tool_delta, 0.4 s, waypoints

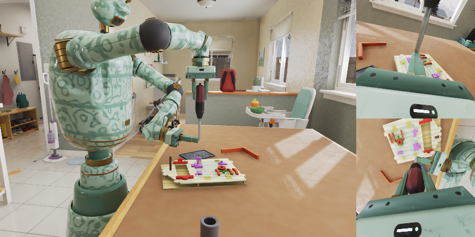R 89 104 940, 1 100 -1, -99 1 -12, 34. L 76 288 946, 94 8 -32, -32 0 -95, 0. Base. Camera 410, 0 20 98, 100 0 0

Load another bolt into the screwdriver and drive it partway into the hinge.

R500501502499499500490 L501500500500501500516
